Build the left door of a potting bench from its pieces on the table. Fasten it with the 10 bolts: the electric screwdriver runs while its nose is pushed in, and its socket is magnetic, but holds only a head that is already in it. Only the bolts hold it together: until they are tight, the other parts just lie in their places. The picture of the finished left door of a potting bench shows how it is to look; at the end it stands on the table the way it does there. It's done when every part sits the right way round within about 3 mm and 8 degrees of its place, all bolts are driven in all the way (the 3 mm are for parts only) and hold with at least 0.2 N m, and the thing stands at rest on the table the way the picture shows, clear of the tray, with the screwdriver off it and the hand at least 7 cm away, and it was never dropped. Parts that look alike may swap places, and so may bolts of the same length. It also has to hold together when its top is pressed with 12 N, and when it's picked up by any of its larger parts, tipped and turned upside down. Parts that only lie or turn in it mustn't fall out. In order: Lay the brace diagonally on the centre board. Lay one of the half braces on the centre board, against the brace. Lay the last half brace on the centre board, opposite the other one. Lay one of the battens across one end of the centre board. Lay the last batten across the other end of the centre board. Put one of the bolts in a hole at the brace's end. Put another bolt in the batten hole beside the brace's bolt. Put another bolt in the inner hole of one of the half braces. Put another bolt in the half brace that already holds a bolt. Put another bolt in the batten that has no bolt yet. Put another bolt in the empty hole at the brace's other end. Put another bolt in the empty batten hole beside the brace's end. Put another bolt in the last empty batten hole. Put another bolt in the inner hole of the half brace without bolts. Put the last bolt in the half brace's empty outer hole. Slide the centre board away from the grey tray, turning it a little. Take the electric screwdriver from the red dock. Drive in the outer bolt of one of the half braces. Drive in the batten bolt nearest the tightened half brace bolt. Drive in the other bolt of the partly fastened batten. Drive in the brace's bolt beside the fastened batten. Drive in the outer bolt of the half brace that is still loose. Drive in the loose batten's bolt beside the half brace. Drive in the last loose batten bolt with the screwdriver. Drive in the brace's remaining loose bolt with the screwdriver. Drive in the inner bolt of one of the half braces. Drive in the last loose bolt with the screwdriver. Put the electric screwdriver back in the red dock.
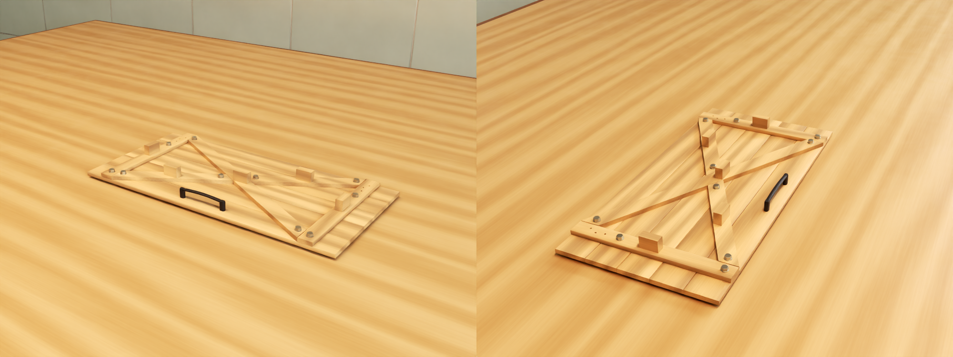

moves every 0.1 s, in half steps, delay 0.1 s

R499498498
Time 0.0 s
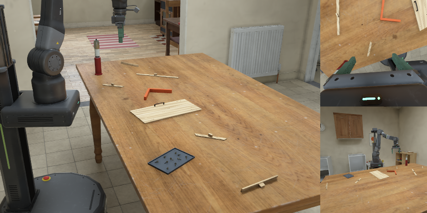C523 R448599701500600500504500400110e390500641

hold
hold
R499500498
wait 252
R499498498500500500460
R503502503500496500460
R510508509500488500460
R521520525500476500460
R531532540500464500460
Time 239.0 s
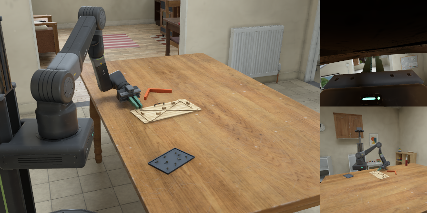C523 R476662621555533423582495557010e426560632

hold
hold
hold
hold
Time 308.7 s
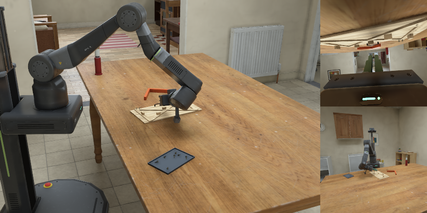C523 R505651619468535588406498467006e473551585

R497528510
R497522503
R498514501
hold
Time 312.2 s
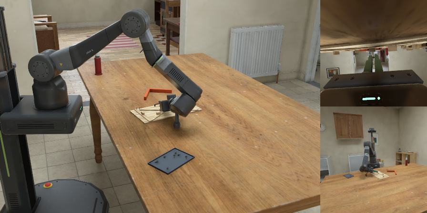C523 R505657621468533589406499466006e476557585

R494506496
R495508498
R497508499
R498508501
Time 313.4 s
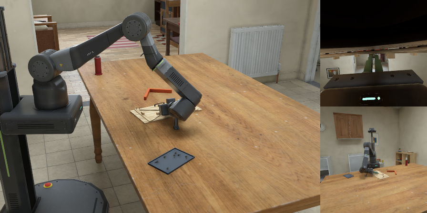C523 R504661620468533589406499466006e477560584

R495500504
R494498500
hold
R499500498
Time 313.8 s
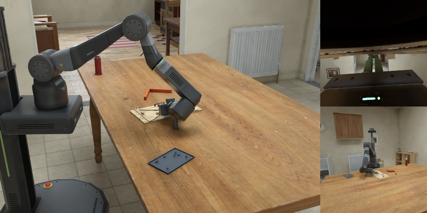C523 R503661620468534589406499466006e477560584

R503500501
hold
R499498504
R495498504
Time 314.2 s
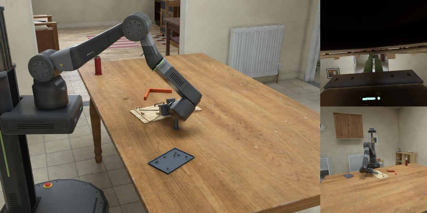C523 R504661620468533589406499466006e477560584

R492500501
R495502498
R499502498
R500502500
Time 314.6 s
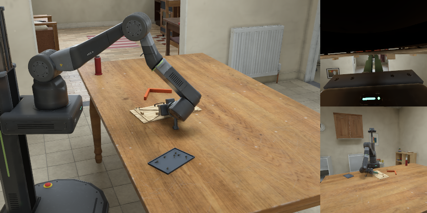C523 R503661620468533589406499466006e477560584

R500502500
hold
hold
hold
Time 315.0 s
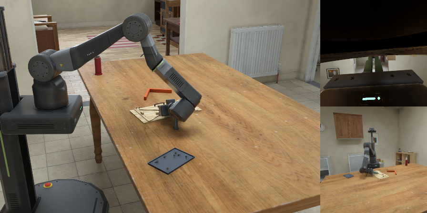C523 R504662620468533589406499466006e478561584

hold
hold
R498498501500500500514
R498498501500500500504
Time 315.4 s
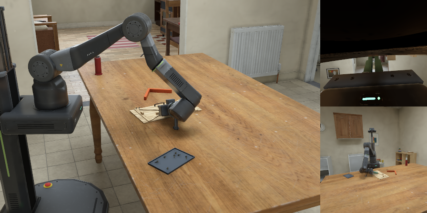C523 R504662620468533589406499466006e478561584

hold
hold
hold
hold
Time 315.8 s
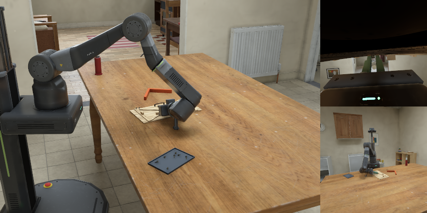C523 R504662620468533589406499466010e478561584

hold
hold
hold
hold
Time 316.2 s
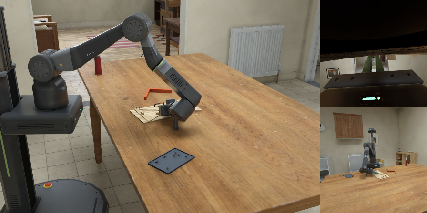C523 R504662620468533589406499466010e478561584

hold
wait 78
R500496500
R498490501
R498478501
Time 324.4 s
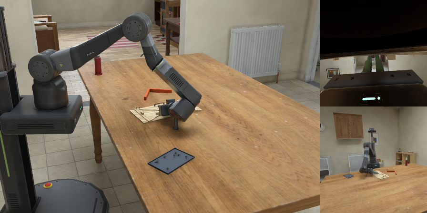C523 R504662620468533589406499466010e478561584

R497468497
R496460489494502502500
R495460474487506506500
R495470453479510512500
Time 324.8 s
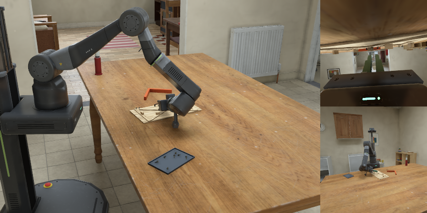C523 R503655618469536588405497467010e475556584

R494486432471514514500
R493494418466516518500
R494498409462518519500
R494504407460518520500
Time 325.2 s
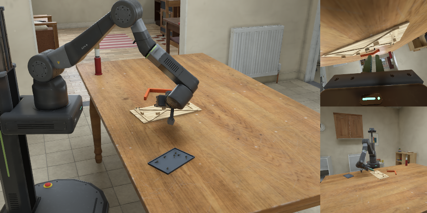C523 R502652603473551582404480481010e469547579

R492508408460520518500
R491508406462522517500
R491506406463524515500
R493504405462526513500
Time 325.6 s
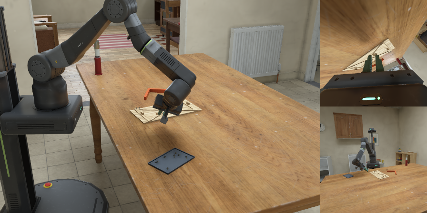C523 R501653582477569569406465504010e464542574

R494504407461528511500
R497504410463530510500
R498502412463530510500
R496500413463530508500
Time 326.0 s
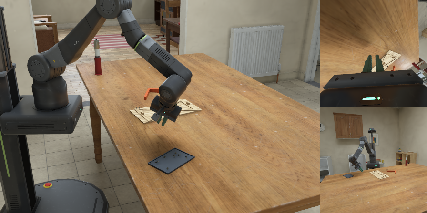C523 R501654562484583553414462534010e459537569

R494500409464532506500
R494500407465532503500
R491502406467534503500
R493500405468536500500
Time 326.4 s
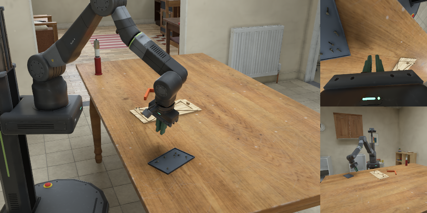C523 R500654542491594533427471561010e455534565

R492498403467536496500
R493500405467534496500
R492502410470534498500
R496510425473528496500
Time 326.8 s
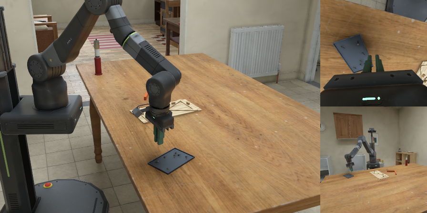C523 R499655521498599513446488583010e451533561

R496518444480522496500
R498524469487514498500
R499526484
R498522494
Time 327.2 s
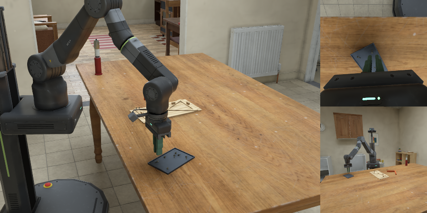C523 R499659511501600501458500591010e451535558

R499514498498500501500
hold
hold
hold
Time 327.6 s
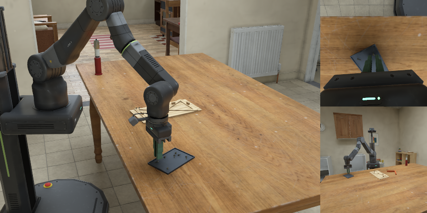C523 R499662510501600500458500591010e453537557

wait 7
R498500501
R501506502499498498500
R501510502499496498500
R501514502500494500500
R501514502500494500500
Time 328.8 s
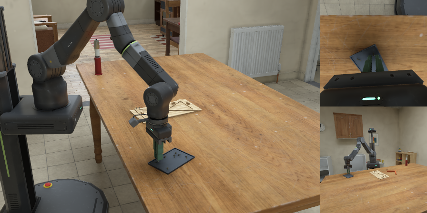C523 R499663510501600500457501590010e453538556

R501512502
R498510501
R498508501
hold
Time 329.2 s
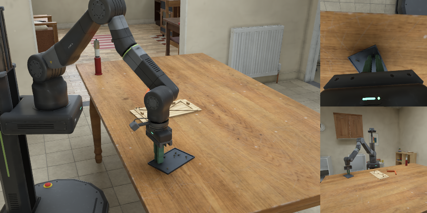C523 R499666510501600500455500589010e455540556

R497500503
R497500503500500500490
hold
hold
hold
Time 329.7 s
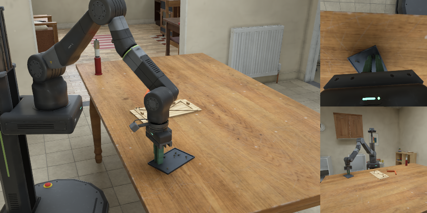C523 R499667510501600500455501589010e455540556

hold
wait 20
R498496501
R498488501
R498474505501500497500
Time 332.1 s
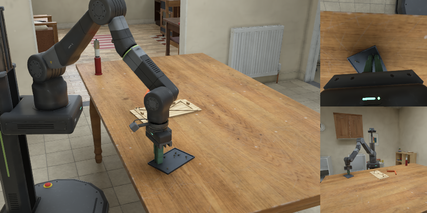C523 R499667510501600500455500589006e455540556

R498462511503498497500
R497460528508494493500
R498468545514490487500
R497478566519486483500
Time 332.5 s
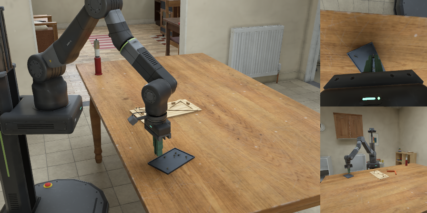C523 R499660514505600505452498588006e451535557

R496486582525484479500
R494488589528482476500
R492488587530480475500
R492492587530480475500
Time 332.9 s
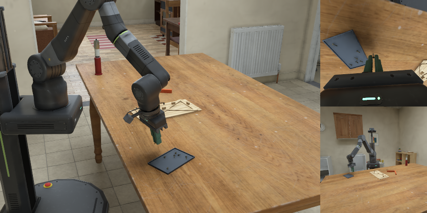C523 R498657531519595523441492580006e446529560

R492492589530482475500
R493492591530482475500
R493490591530480475500
R493490591530480475500
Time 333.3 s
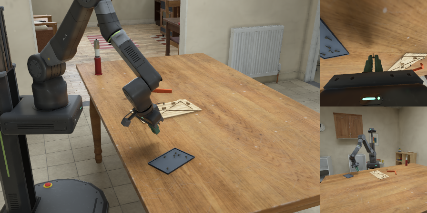C523 R496655550530584545429488569006e444527560

R493490591530480475500
R490490590530480475500
R489490586530480475500
R487488587530482475500
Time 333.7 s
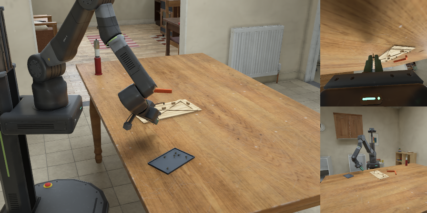C523 R495654568535567566417489555006e445529559

R485488587530482475500
R485488585528480476500
R485492581526482476500
R490502569523486480500
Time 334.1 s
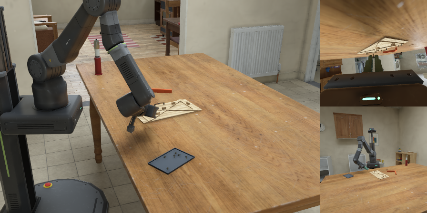C523 R492651586535546582409495541006e450534558

R493512553518488485500
R496522531510492492500
R499530515505496496500
R498526507
